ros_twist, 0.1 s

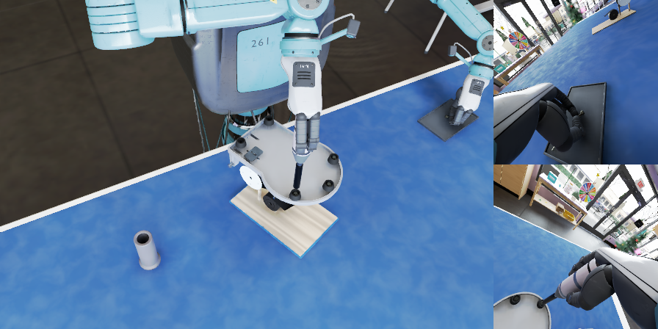R 506 -144 366, 5 0 -100, 86 -50 4, 27, tips 8 28 123, 25 68 125, 7 71 125. L 359 456 -3, -11 -14 -98, -78 63 0, 0, tips 18 -40 105, 19 -54 106, 7 -45 63. Base. Camera 963 -477 980, -56 28 -78, 44 90 0

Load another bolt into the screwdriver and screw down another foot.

right_twist: {linear: {x: 0.000, y: 0.000, z: 0.000}, angular: {x: 0.00, y: 0.00, z: 0.00}}
right_gripper: {position: 0.012}
right_thumb: {thumb_x: 0.000, thumb_y: 0.000, thumb_z: 0.000}
right_index: {index_x: 0.000, index_y: 0.000, index_z: 0.000}
right_middle: {middle_x: 0.000, middle_y: 0.000, middle_z: 0.000}
left_twist: {linear: {x: 0.000, y: -0.001, z: 0.010}, angular: {x: 0.00, y: 0.00, z: 0.00}}
left_gripper: {position: 0.000}
left_thumb: {thumb_x: 0.000, thumb_y: 0.000, thumb_z: 0.000}
left_index: {index_x: -0.007, index_y: -0.010, index_z: 0.010}
left_middle: {middle_x: 0.000, middle_y: 0.000, middle_z: 0.000}
cmd_vel: {linear: {x: 0.000, y: 0.000}, angular: {z: 0.00}}
